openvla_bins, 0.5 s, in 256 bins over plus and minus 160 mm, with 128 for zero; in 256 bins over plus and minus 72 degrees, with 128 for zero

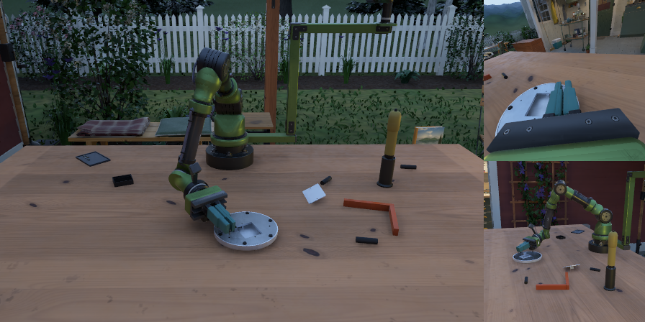R -33 150 927, 58 48 -66, -80 23 -55, 6. Camera 539, 0 -92 -38

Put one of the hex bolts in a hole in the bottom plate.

127 131 128 128 128 128 16
